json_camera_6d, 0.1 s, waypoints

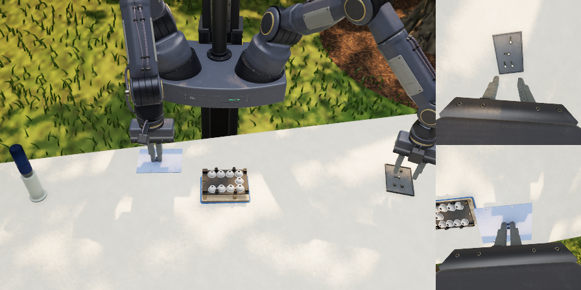R -169 32 1105, 0 72 69, -100 1 -1, 7. L 530 75 1129, 0 72 70, 90 30 -32, 40. Base. Camera 920, 0 -72 -69
{"right": {"position": [-0.169, 0.032, 1.105], "rotation": [0.015, 0.691, -0.723, -1.000, 0.011, -0.011], "gripper": 0.007}, "left": {"position": [0.530, 0.075, 1.129], "rotation": [0.439, -0.625, 0.645, 0.898, 0.304, -0.317], "gripper": 0.040}, "base": [0.000, 0.000, 0.000]}

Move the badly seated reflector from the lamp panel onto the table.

{"right": {"position": [-0.223, 0.030, 1.107], "rotation": [0.015, 0.696, -0.718, -1.000, 0.002, -0.018], "gripper": 0.000}, "left": {"position": [0.530, 0.075, 1.129], "rotation": [0.439, -0.625, 0.645, 0.898, 0.304, -0.317], "gripper": 0.040}, "base": [0.000, -0.001, 0.000]}
